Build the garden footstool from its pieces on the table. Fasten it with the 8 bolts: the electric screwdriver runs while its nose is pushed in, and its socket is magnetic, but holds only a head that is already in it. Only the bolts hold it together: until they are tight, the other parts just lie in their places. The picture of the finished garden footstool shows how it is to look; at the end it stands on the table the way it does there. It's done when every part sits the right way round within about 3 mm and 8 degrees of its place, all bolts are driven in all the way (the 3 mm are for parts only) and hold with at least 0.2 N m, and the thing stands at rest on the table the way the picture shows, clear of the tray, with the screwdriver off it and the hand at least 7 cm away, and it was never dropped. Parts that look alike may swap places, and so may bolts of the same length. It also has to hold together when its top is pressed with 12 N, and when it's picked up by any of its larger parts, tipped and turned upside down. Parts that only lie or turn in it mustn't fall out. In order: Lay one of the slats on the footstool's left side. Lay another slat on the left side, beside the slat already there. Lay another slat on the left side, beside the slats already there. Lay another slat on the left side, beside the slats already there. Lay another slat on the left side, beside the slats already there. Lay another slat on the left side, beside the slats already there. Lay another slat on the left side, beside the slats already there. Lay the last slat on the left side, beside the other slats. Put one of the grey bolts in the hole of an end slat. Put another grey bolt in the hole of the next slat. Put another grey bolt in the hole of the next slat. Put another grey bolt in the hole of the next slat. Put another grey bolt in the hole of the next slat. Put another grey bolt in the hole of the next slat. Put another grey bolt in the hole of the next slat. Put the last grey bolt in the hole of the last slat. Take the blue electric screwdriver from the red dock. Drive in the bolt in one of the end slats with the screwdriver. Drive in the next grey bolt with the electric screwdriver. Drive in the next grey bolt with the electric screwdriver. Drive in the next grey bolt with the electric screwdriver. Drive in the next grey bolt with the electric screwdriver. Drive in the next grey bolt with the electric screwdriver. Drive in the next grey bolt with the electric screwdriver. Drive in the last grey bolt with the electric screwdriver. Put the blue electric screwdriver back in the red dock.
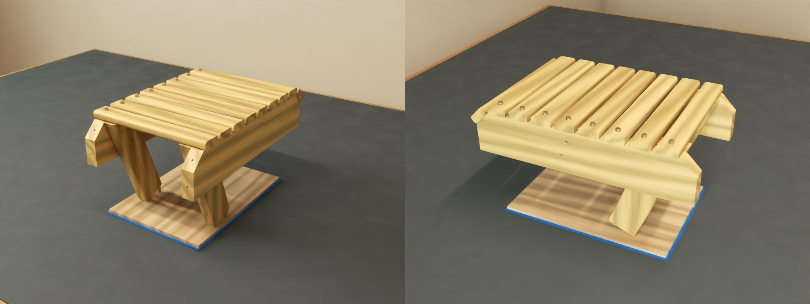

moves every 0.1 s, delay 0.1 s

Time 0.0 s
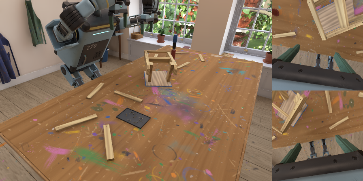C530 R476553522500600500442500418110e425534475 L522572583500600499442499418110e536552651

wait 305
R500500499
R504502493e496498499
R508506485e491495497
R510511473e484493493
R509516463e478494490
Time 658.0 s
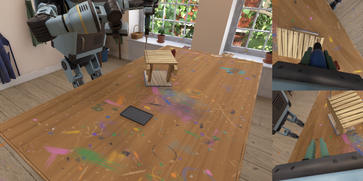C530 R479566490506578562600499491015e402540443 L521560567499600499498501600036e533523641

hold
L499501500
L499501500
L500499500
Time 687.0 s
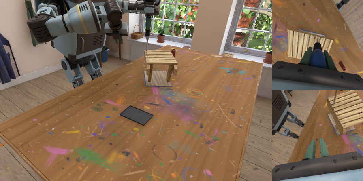C530 R479566490506578562600499491015e402540443 L521558550500600499498501600036e535531621

hold
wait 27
L499500500
L499501499e500495501
L500502499
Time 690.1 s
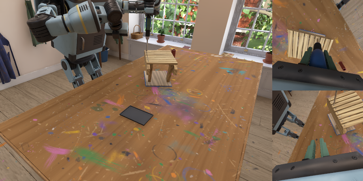C530 R479566490506578562600499491015e402540443 L521559550499600499498501600036e535530622

L500501500e500492503
L500502501
L500501501e500492503
L500501500
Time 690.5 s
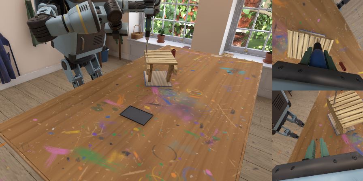C530 R479566490506578562600499491015e402540443 L521560550499600499498501600036e535528623

L500500500e499492502
L500501500
L500499500e500503499
hold
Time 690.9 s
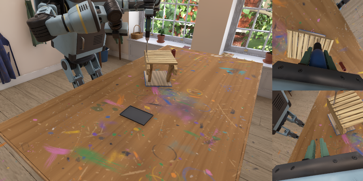C530 R479566490506578562600499491015e402540443 L521560550500600499498501600036e535527623

hold
hold
hold
hold
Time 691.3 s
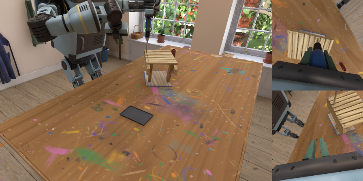C530 R479566490506578562600499491015e402540443 L521560550499600499498501600036e535527623

hold
hold
hold
L500501500
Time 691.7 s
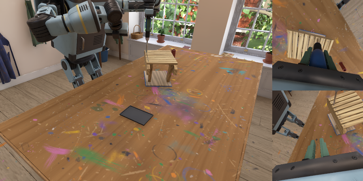C530 R479566490506578562600499491015e402540443 L521560550499600499498501600036e535527623

L500502500e500495501
L500504500
L500504500e500495502
L501504500
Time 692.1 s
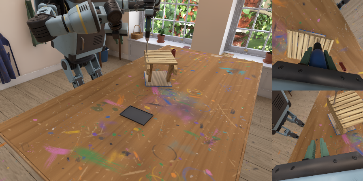C530 R479566490506578562600499491015e402540443 L521561550500600499498501600036e535525624

hold
hold
L499503499500500500500
L500503500
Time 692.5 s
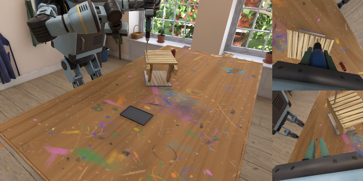C530 R479566490506578562600499491015e402540442 L521561550499600499498501600036e535525624

hold
hold
hold
hold
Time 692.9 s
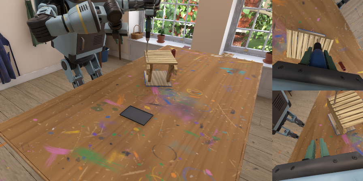C530 R479566490506578562600499491015e402540443 L522561550500600499498501600036e535525624

hold
hold
L501499500
L500493498e499490501
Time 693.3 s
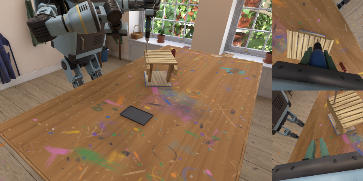C530 R479566490506578562600499491015e402540443 L522561551500600501498499600036e535525623

L498491498499501501500
L499488499e499486501
L494493499
L488498499
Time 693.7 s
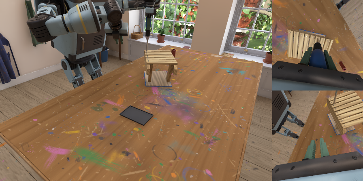C530 R479566490506578562600500491015e402540442 L521558550499600500499500600036e535520624

L488501500
L494502500
hold
hold
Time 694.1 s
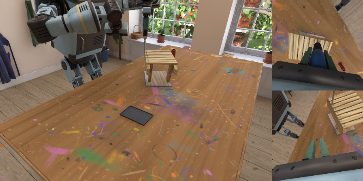C530 R479566490506578562600499491015e402540442 L517558549499600500499500600036e535520623

hold
hold
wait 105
Le499495502
Le498487504
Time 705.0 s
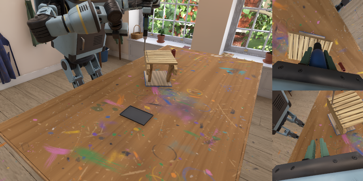C530 R479566490506578562600499491015e402540442 L517558549499600500499500600036e534520623

Le497481505
Le496480505
Le495478504
Le496481504
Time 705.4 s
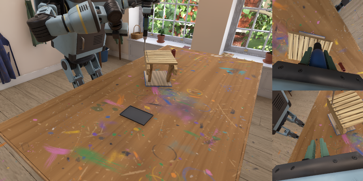C530 R479566490506578562600499491015e402539443 L517558549500600499499501600036e533511625

hold
hold
hold
hold
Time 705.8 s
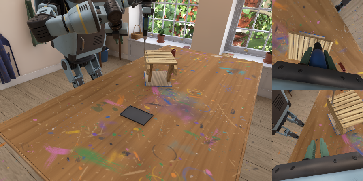C530 R479566490506578562600499491015e402540442 L517558549499600499499501600036e532509625

hold
hold
hold
hold
hold
L500499500
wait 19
L501499500
L503500500
L505500501
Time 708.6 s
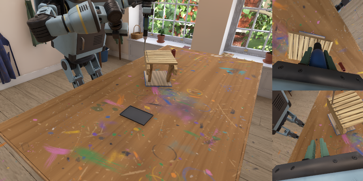C530 R479566490506578562600499491015e402540443 L518559549499600500499500600036e532509625

L505500501500499500500
L505499500
L506500500
L506500500500500499500
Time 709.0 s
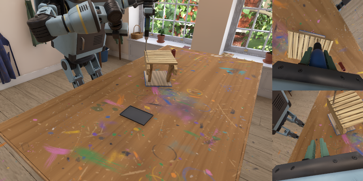C530 R479566490506578562600499491015e402540443 L520559550499600500498500600036e532510626

L503501500
L501502500
L500502500
L499501500
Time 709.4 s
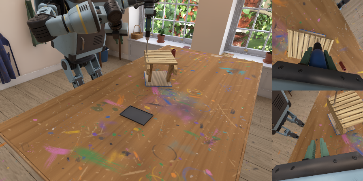C530 R479566490506578562600499491015e402540443 L521560550500600500498500600036e533510626

L499500500
L499500500
L500501500
hold
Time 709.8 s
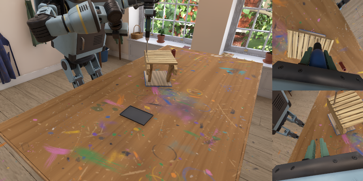C530 R479566490506578562600499491015e402540443 L521560550500600500498500600036e533510626

L500499500
hold
hold
hold
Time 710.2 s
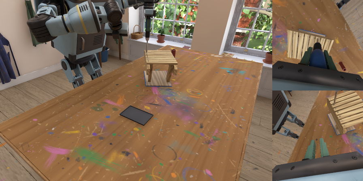C530 R479566490506578562600500491015e402540443 L521560550500600500498500600036e533510626

hold
hold
hold
hold
hold
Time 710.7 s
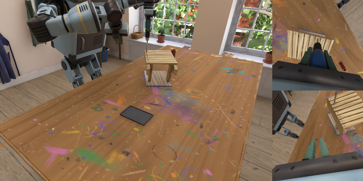C530 R479566490506578562600499491015e402540443 L521560550500600500498500600036e533510626

L500500500
L499501500
L499503500
L499504500
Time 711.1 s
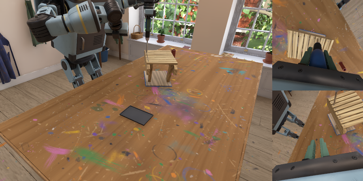C530 R479566490506578562600499491015e402540443 L521560550500600500498500600036e533510626

L499504500
L499504500
L500504500
hold
